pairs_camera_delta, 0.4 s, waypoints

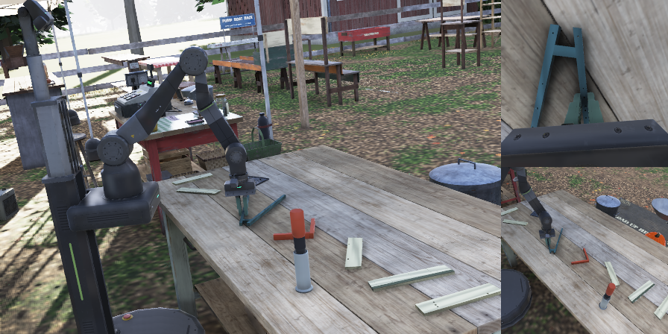R -27 169 2076, 12 96 27, -99 9 11, 10. Base. Camera 740, -11 -96 -27

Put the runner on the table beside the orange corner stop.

position x=+24 y=-29 z=-22 rotation rx=-1.4 ry=-11.1 rz=-3.1 grip=-3
